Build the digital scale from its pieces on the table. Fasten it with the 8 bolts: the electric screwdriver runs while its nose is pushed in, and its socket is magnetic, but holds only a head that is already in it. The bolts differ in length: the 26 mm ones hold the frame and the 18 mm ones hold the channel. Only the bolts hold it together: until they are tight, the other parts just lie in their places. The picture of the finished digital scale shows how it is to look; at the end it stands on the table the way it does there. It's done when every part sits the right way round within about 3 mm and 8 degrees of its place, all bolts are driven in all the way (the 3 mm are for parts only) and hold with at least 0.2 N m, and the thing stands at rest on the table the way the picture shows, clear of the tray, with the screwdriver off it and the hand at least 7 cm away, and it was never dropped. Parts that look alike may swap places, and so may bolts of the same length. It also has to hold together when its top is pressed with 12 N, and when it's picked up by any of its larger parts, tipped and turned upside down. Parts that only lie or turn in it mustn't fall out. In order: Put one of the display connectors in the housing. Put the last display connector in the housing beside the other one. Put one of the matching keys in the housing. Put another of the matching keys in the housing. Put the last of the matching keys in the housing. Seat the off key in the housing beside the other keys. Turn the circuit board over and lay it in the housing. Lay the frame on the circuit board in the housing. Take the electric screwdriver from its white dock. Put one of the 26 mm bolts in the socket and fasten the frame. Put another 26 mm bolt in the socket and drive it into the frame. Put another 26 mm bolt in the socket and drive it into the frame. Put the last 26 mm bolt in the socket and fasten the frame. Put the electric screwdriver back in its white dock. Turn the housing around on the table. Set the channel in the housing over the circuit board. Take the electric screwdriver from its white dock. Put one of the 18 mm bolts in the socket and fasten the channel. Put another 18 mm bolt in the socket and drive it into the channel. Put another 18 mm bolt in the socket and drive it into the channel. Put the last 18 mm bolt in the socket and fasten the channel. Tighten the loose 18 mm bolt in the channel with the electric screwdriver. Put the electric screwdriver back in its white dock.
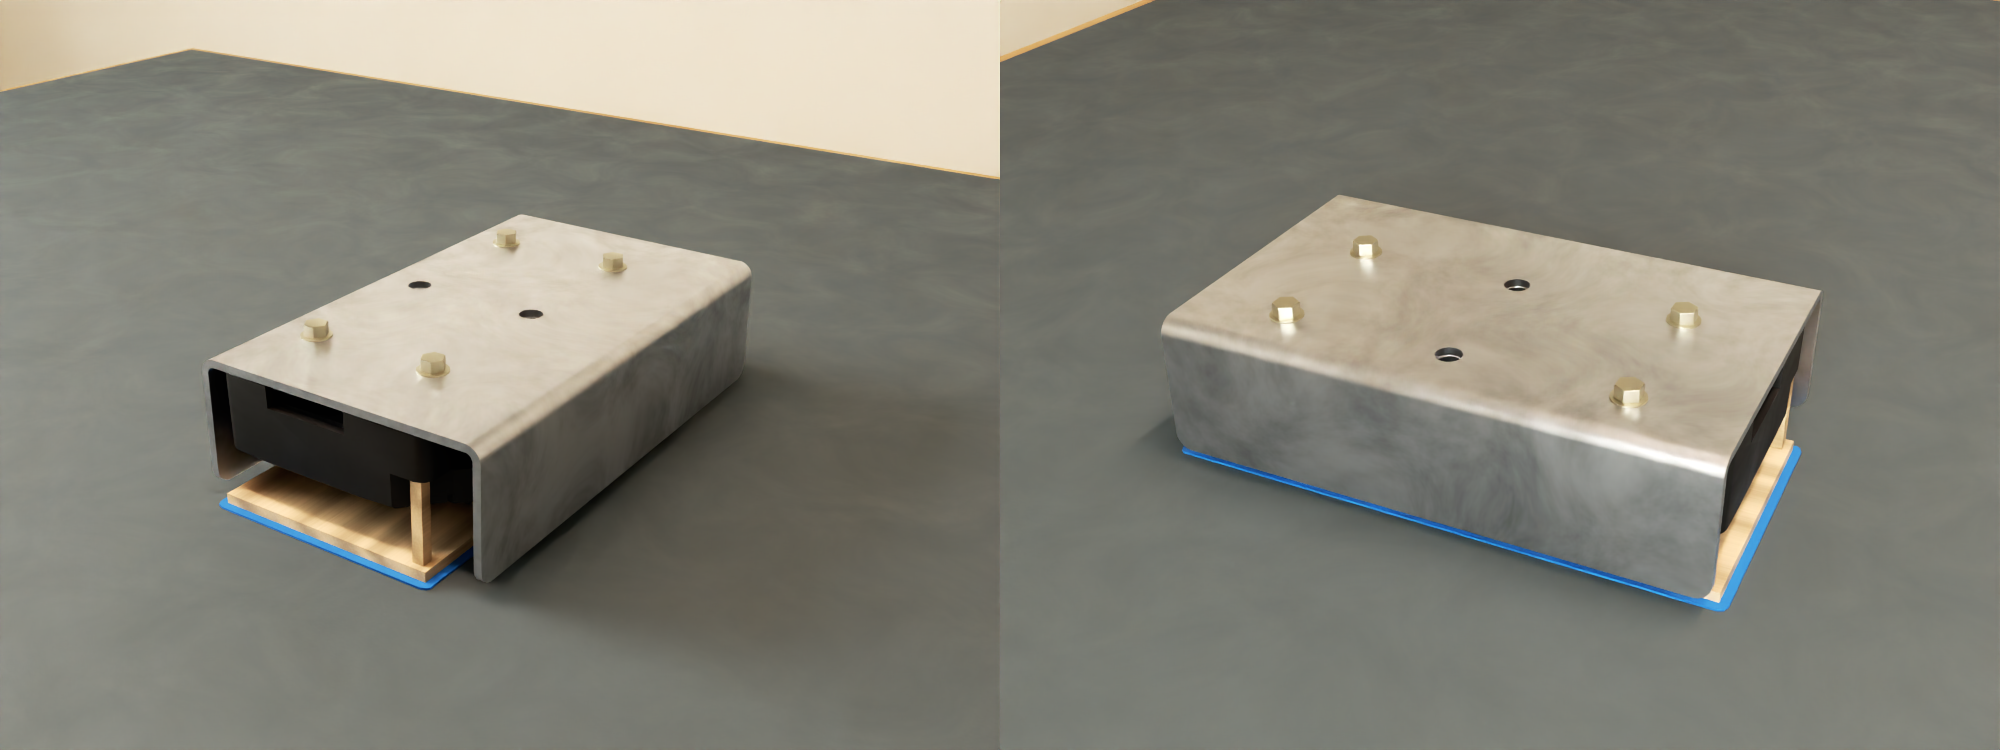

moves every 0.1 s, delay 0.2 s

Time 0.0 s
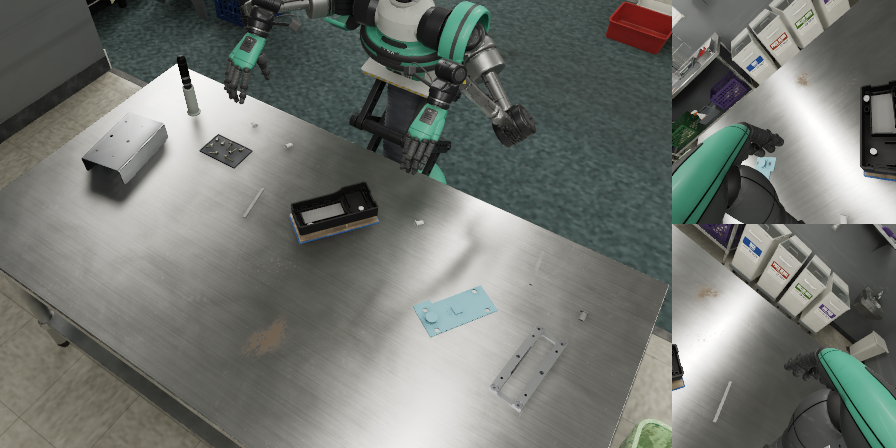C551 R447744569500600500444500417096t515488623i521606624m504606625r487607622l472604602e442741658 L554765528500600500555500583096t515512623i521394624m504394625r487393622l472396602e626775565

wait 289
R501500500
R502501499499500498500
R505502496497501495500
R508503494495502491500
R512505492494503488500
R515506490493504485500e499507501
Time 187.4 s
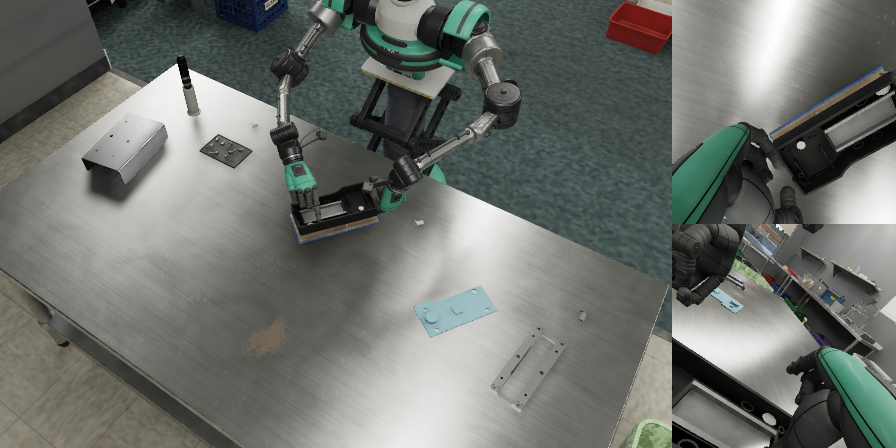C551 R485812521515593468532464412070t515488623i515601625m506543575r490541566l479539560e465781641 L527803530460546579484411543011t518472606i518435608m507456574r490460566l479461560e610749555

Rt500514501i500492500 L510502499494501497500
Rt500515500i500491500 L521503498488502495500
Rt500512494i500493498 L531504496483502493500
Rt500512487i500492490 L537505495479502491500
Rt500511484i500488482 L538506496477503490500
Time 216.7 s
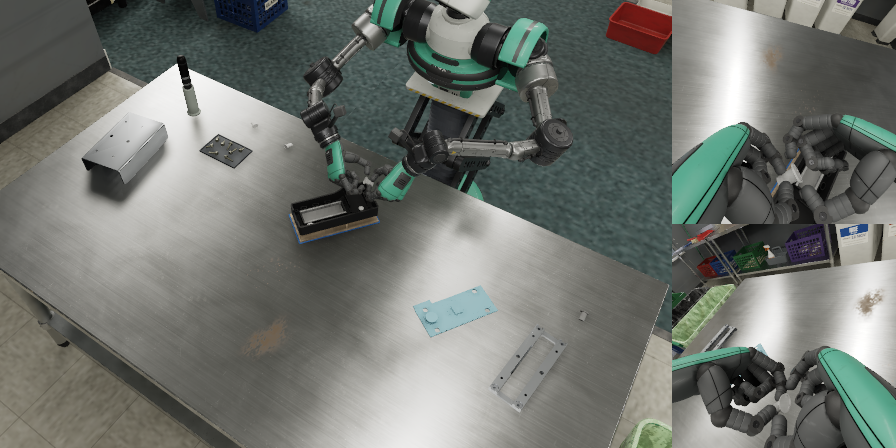C551 R523779516583555487468527409016t517525607i517569607m506543574r490540566l479539559e492777624 L524782516448562559537455581001t518466607i518443608m507456566r490458559l478459554e639760532

Rm500500497r500500497 Li500502499
Ri500499500m500500497r500500497l500500498
Rt500501500m500500497r500501498l500501498
Ri500499500
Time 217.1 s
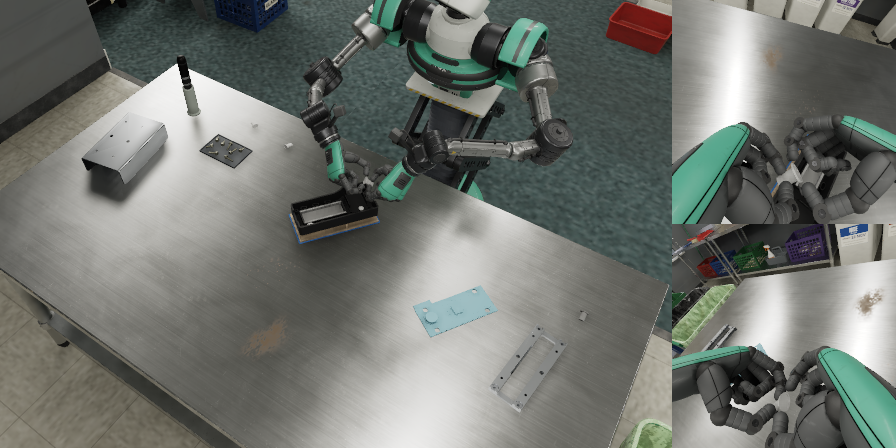C551 R522780516583555487468527409013t517527606i517568607m506543571r490540562l479539556e492777624 L524782516448562559537455581001t518466607i518443608m507456566r490458559l478459554e639760532

Rt500501500i500499500
Rt500501500i500499500
Ri500499500
Rt500501500i500499500m500500499
Ri500499500
Rt500501500i500499500
Ri500499500
Ri500499500
Rt500501500i500499500
hold
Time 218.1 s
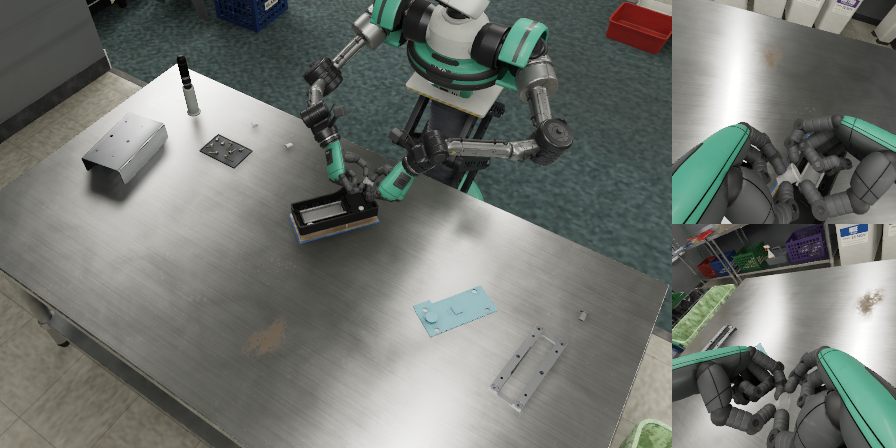C551 R522780516583555487468527409009t517530606i518565607m506543568r490541561l479540555e492777624 L524782516448562559537455581001t518466607i518443607m507456566r490458559l478459554e639760532

Ri500499500
Li500502500
hold
R499500501t500501500i500498500 Lt501495497
hold
R500499500
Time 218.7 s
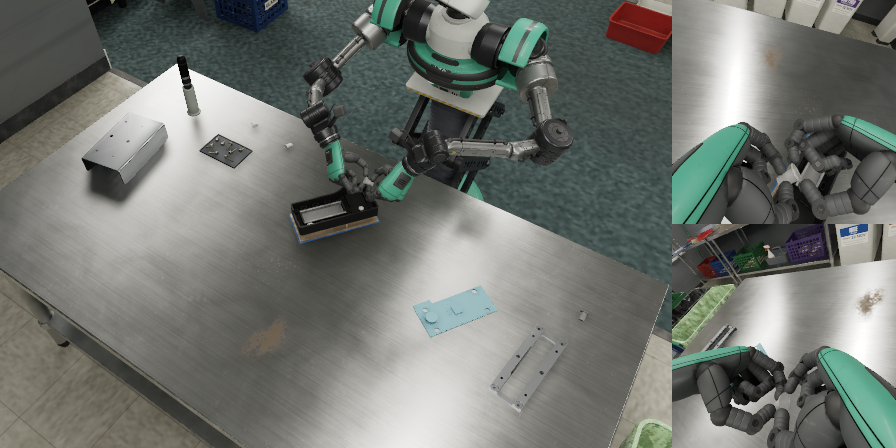C551 R522780516583555487468527409008t517531606i518564607m506543568r490541561l479540555e492777624 L524782516448562559537455581001t518466607i518443608m507456566r490458559l478459554e639760532

R500498500t500502500
hold
Lt501496498
Ri500498499
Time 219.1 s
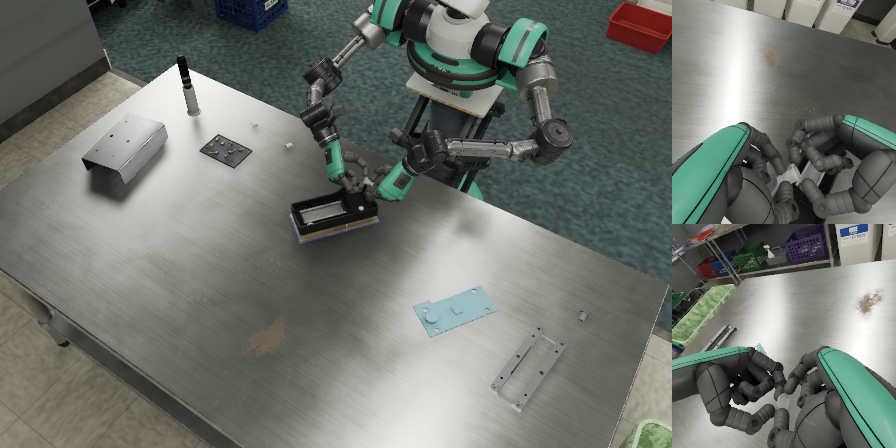C551 R522779516583555487468527409007t517531606i518564607m506543568r490541561l479540555e492777624 L524782516448562559537455581001t518466606i518442608m507456566r490458559l478459554e639760532

hold
hold
hold
hold
hold
hold
hold
hold
hold
hold
hold
Li500503499
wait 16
Lt501498499i500502499
L500499500t500499500i500501500
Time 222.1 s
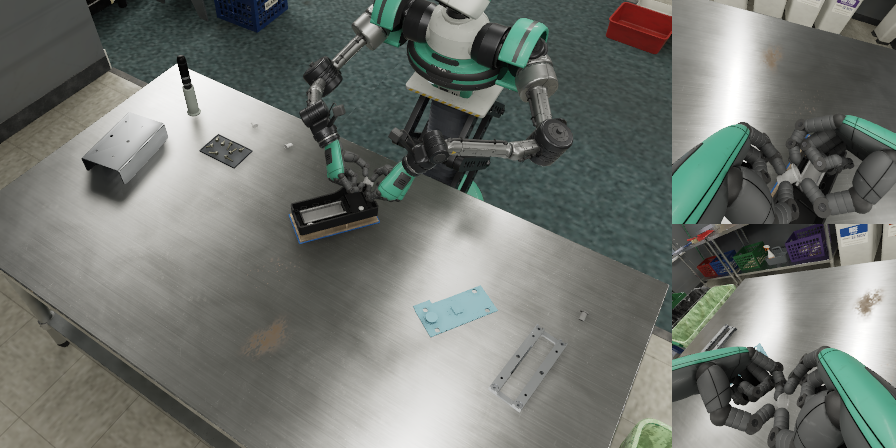C551 R522779516583555487468527409007t517531607i518564607m506543568r490541561l479540555e492777624 L524782516448562559537455581001t518466606i518442608m507456566r490458559l478459554e639760532

Lt500501500i500499500
Lt500502500i500498500
Lt500503500i500497500
Rt501502499i500499500m500500501 Lt500503500i499497500
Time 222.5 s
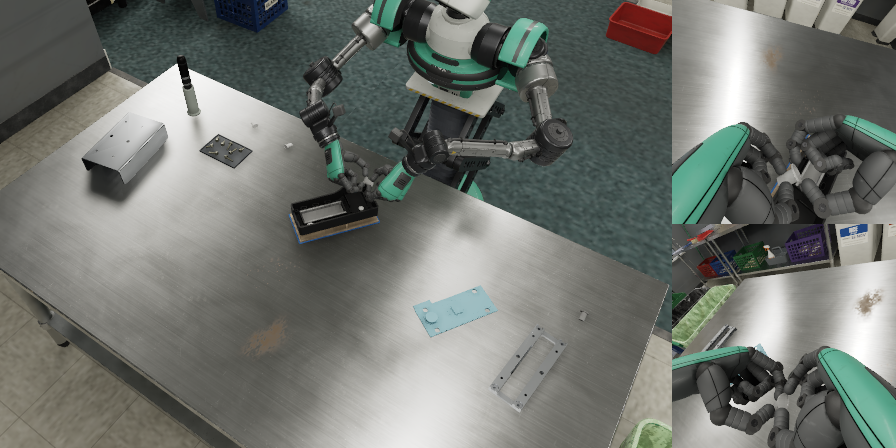C551 R522779516583555487468527409007t517531606i518563607m506543568r490541561l479540555e492777624 L524782516448562559537455581003t517467607i518441608m507456566r490458559l478459554e638760532

Lt500507500i499492499m500500502r500500502l500500502
Lt500506501i499492500m500500505r500501504
Ri500498500 Lt499504500i499494500m500500506r500501504
Lm500500505r500502503l500500502
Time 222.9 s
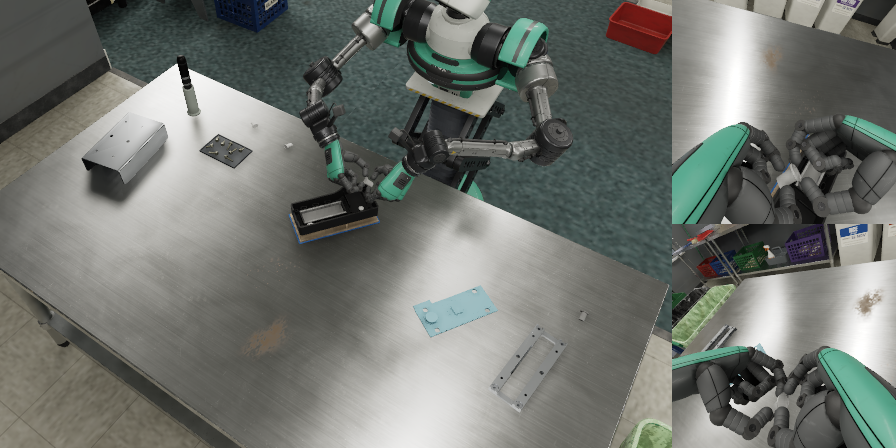C551 R522779516583555487468527409006t518532606i518563607m506543569r490541561l479540555e492777624 L524782516448562559537455581013t517473607i517434608m507456569r490458561l478460555e638760532

Lr500501503
L501499500r500500502l500500502
Rt500502499 L503496497r500500502
L507491493m499500501
